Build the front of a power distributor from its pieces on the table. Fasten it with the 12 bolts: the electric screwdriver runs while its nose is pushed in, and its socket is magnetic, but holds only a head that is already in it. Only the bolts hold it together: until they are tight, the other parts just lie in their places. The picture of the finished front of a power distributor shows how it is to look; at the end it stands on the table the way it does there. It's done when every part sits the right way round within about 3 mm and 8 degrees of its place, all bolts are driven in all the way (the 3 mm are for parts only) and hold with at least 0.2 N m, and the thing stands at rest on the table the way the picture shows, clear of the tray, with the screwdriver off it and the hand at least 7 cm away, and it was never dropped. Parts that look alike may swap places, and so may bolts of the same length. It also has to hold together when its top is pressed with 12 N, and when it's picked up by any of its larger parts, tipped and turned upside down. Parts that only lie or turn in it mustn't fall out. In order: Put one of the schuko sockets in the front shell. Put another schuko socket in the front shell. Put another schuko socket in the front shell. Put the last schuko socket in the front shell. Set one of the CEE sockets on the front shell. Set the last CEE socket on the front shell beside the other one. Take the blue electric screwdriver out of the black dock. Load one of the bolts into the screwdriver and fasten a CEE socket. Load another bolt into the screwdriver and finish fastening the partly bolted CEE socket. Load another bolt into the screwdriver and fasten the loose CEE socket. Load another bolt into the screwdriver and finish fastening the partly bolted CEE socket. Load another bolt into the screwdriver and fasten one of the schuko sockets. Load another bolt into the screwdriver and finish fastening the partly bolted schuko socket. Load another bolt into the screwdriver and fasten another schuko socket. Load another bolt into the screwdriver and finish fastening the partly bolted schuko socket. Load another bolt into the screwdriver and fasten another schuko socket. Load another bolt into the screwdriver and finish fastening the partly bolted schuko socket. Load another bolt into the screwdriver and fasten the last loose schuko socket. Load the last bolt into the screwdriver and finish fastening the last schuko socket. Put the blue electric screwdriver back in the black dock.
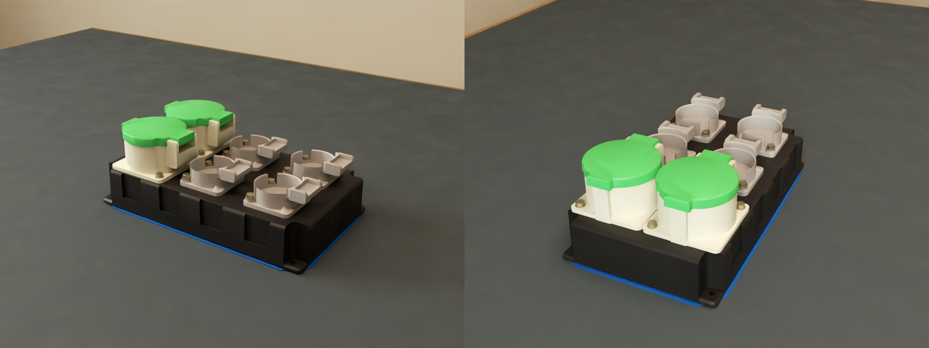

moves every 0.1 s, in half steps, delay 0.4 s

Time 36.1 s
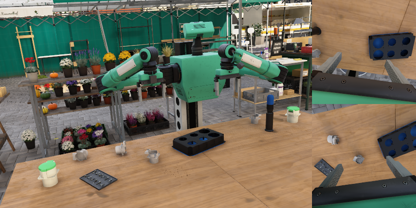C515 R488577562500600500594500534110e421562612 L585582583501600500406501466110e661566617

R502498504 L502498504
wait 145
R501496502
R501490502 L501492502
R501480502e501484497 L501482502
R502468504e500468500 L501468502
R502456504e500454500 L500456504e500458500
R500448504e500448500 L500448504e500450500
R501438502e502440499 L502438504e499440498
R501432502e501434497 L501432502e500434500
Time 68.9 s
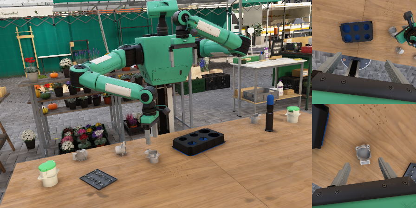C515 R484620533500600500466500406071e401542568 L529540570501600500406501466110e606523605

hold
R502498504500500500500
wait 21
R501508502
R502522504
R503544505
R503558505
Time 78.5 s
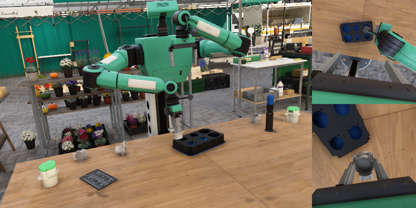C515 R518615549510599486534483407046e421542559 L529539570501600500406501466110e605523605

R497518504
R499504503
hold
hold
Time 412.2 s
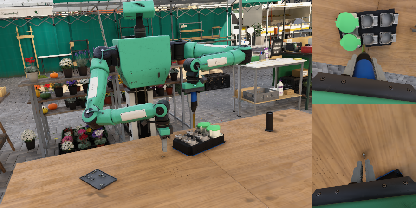C515 R498640544500600500482500598008e410597569 L541597587500600500406500466036e619538637

hold
hold
hold
hold
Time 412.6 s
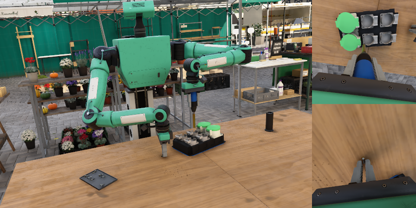C515 R498646544500600501486499599008e409599571 L541597587500600500406500466036e619538637

R498502501
R498508501
R498512501
R498508501
R498498501
hold
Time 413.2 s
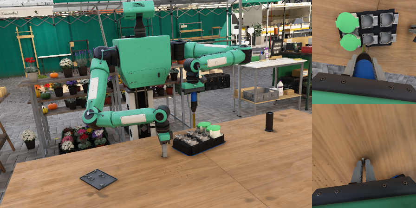C515 R498646544500600500486500599008e409599571 L541597587500600500406500466036e619538637

hold
hold
hold
hold
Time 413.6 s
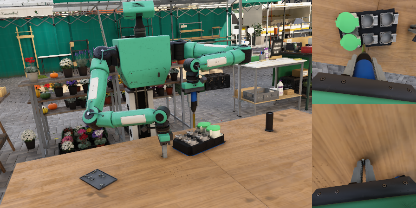C515 R498647544500600500486500599008e409599571 L541597587500600500406500466036e619538637

R498498501500500500492
hold
hold
hold
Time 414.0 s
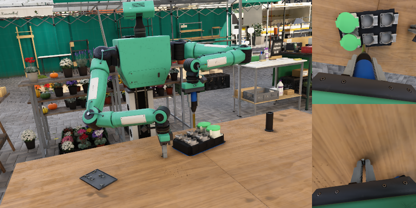C515 R498647544500600500486500599008e409599571 L541597587500600500406500466036e619538637

hold
hold
hold
hold
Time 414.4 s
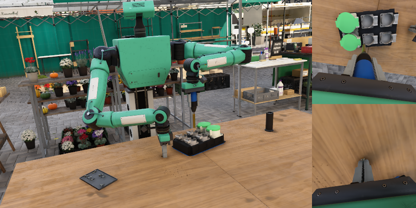C515 R498647544500600500486500599003e409599571 L541597587500600500406500466036e619538637

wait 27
R498496501
R498482501
R498466501499496498500
R496462502502482492500
R494468501503464485500
R492474502503446476500
R492478502500436470500 L496496500
R492482502496432468500 L484490491
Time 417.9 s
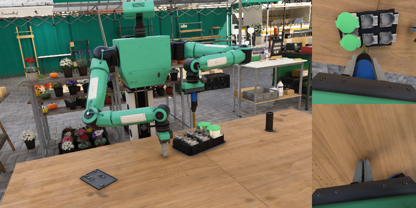C515 R498644544501600500485500599003e409598570 L541597587500600500406500466036e619538637

R492484502492430465500 L470484478
R492484502490432465500 L449474462
R492484502487434464500 L432468451
R492484502482434464500 L421464443
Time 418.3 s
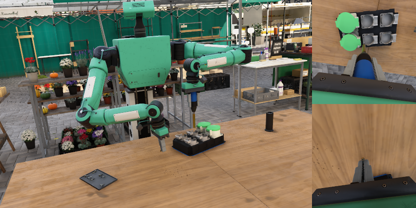C515 R497638544515599504452504588003e400596569 L541597587500600500406500466036e619538637

R492484502479436461500 L418462438
R492484502474438462500 L418462438e427480422
R493484504472440461500e457496517 L419464440
R493482504469442460500 L421464441e424478432
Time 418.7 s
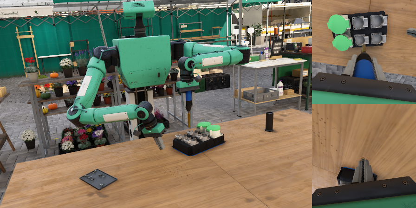C515 R496635544535593510420525554003e389593570 L532593579500600500406500466036e612537625

R493486504466444459500e465510519 L421464441
R494480501462448457500 L422458438497500499500e416476444
R494480501458450457500e473498526 L420460439
R494488506456452458500 L423470444
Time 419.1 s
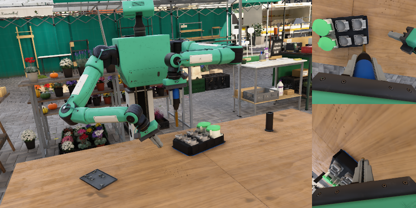C515 R494632544554583515416554509003e379591573 L515586566500600500406501466036e596534609

R494480501453456457500 L432466446
R494486506452458455500 L452488463
R492480502450462455500 L471498477
R492480502448464456500 L489508492
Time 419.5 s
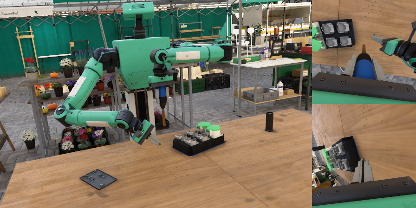C515 R493630544571568519441572463003e371594577 L498580553501600500406501466036e579529597

R493480504445468455500 L498510501
R490478503444472453500 L502506504
R488478502444476453500
R488476502443480454500
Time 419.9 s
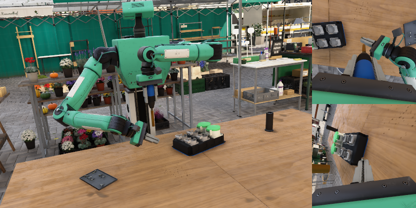C515 R491626544584550522480565427003e367596584 L487576544501600500406501466036e567527591

R488474502447484458500
R492470502461490471500
R496470502477494483500
R499480503
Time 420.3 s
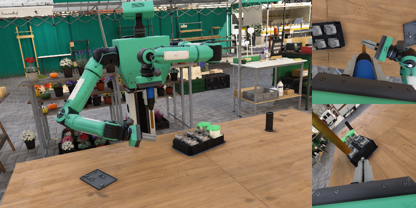C515 R488622544592530524514533406003e367602592 L486578544501600499406501466036e566528591

R500490504
hold
hold
hold
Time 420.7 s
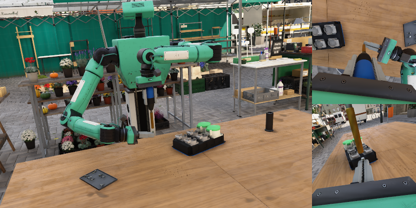C515 R486616544596516525525501403003e369607597 L486578544501600499406501466036e566528591

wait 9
L501498502
L499502503
L499506503
L500506504
L500506504
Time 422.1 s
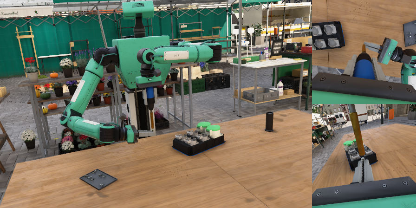C515 R486615544596516525526500403003e369607597 L486578544501600499406501466036e566528591

L500506504
L502506504
L502508504
R501494502499500498500 L502508504
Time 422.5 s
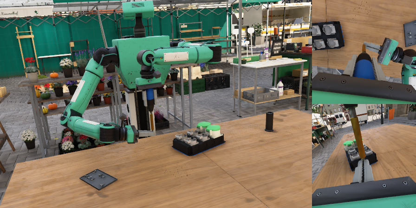C515 R486615544596516525526500403003e369607597 L486580544501600499406501466036e566529590

L500506504
hold
L500504504
L499504503
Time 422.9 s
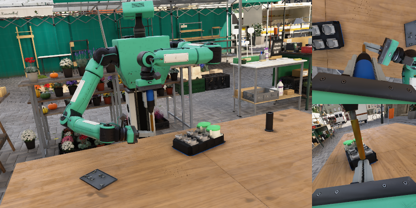C515 R486616544595516525526500403003e369607597 L486581544501600499406501466036e566530591

hold
L499504503
hold
hold
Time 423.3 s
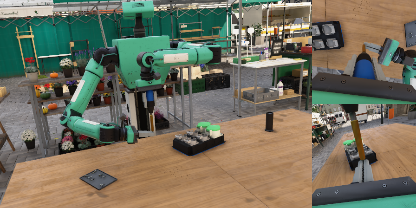C515 R486616544595516525525499403002e369607597 L486582544501600499406501466036e566530590

L502502504
hold
L502500504
hold
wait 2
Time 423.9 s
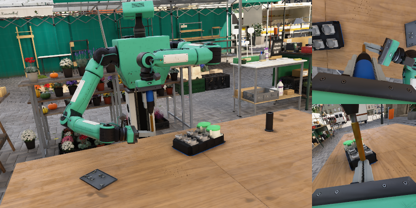C515 R486616544596516525525499403002e369607597 L486582544501600500406501466036e565530590

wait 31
R502496504500500500515
R502496504500500500510
hold
R488498500 L502484504
R472496495 L502468504
R449502482492498511500 L504446507
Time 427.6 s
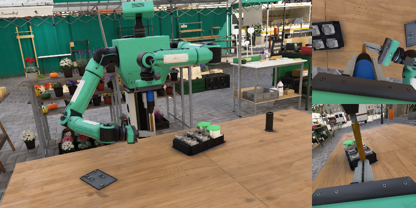C515 R486615544596516525526499403012e369607597 L486582544501600499406501466036e566530590

R429514471481496524500 L511432512
R414524461469494540500 L522416520
R405532457462492551497 L533408527
R402530456459488557506 L545406537e539452522
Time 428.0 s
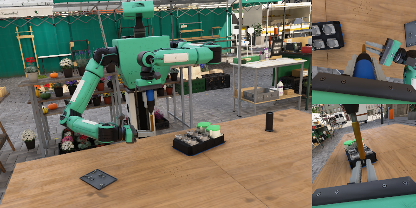C515 R484615543596516525526500403012e367606598 L486580544501600499406501466036e566529590

R401532457460484561515 L554412543
R401530457462480564500 L565426551e561442540
R399528453464478563491 L572444556e570444548
R396526452467476564500 L581464563
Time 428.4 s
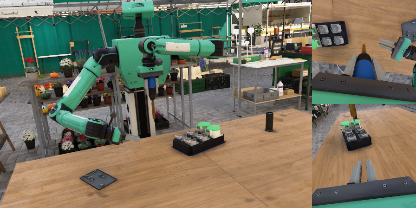C515 R467620535587543523531488406009e356594592 L490564547501600499406500466036e570522592

R396526452470474565500 L585480567
R395524451473474563500 L588496568e581506563
R396522452477476558500 L588508568
R412522462484482545500 L581528565
